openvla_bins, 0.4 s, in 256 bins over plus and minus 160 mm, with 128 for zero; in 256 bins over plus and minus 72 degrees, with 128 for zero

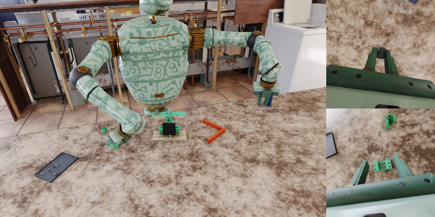R -224 141 968, -53 42 74, 61 -41 67, 60. L 502 -26 1076, 12 71 69, 97 6 -23, 19. Base. Camera 1392, -5 -87 -49

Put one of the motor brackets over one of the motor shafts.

128 128 128 128 128 128 139 54 124 108 127 124 126 35 128 128 128
